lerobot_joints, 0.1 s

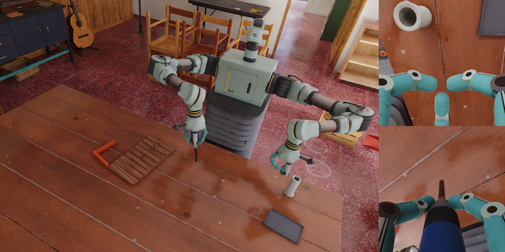R joints 105 22 -97 91 -104 97 13, 521 -49 222, 3 14 -99, -90 -43 -8, 21, tips 0 -18 146, 17 8 146, -17 8 146. L joints 109 64 -107 118 -116 104 43, 416 331 161, 0 0 -100, 92 39 0, 14, tips 0 15 133, 13 -8 133, -13 -8 133. Torso joints 301. Base. Camera 1289 244 997, -71 -30 -64, -45 89 8
{"right_j1.pos": 105.5, "right_j2.pos": 22.4, "right_j3.pos": -96.5, "right_j4.pos": 91.4, "right_j5.pos": -104.5, "right_j6.pos": 97.3, "right_j7.pos": 12.8, "right_grip.pos": 15, "right_thumb_x.pos": 0.0, "right_thumb_y.pos": -18.5, "right_thumb_z.pos": 145.6, "right_index_x.pos": 16.6, "right_index_y.pos": 8.5, "right_index_z.pos": 145.9, "right_middle_x.pos": -16.6, "right_middle_y.pos": 7.9, "right_middle_z.pos": 145.9, "left_j1.pos": 108.6, "left_j2.pos": 64.0, "left_j3.pos": -107.2, "left_j4.pos": 118.1, "left_j5.pos": -115.6, "left_j6.pos": 103.7, "left_j7.pos": 43.3, "left_grip.pos": 10, "left_thumb_x.pos": 0.0, "left_thumb_y.pos": 15.2, "left_thumb_z.pos": 132.5, "left_index_x.pos": 12.7, "left_index_y.pos": -7.8, "left_index_z.pos": 132.8, "left_middle_x.pos": -13.2, "left_middle_y.pos": -7.7, "left_middle_z.pos": 132.5, "t1.pos": 300.9, "forward.pos": 0.0, "left.pos": 0.0, "turn_left.pos": 0.0}

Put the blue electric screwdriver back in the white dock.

{"right_j1.pos": 108.0, "right_j2.pos": 13.7, "right_j3.pos": -96.4, "right_j4.pos": 90.7, "right_j5.pos": -104.1, "right_j6.pos": 100.6, "right_j7.pos": 17.2, "right_grip.pos": 4, "right_thumb_x.pos": -1.0, "right_thumb_y.pos": 0.5, "right_thumb_z.pos": 135.6, "right_index_x.pos": -12.5, "right_index_y.pos": -6.2, "right_index_z.pos": 124.9, "right_middle_x.pos": 11.3, "right_middle_y.pos": -6.3, "right_middle_z.pos": 125.9, "left_j1.pos": 108.6, "left_j2.pos": 64.0, "left_j3.pos": -107.2, "left_j4.pos": 118.1, "left_j5.pos": -115.6, "left_j6.pos": 103.6, "left_j7.pos": 43.3, "left_grip.pos": 10, "left_thumb_x.pos": 0.0, "left_thumb_y.pos": 14.9, "left_thumb_z.pos": 132.5, "left_index_x.pos": 12.1, "left_index_y.pos": -7.0, "left_index_z.pos": 132.7, "left_middle_x.pos": -13.3, "left_middle_y.pos": -7.8, "left_middle_z.pos": 132.5, "t1.pos": 301.0, "forward.pos": 0.0, "left.pos": -0.1, "turn_left.pos": 0.0}
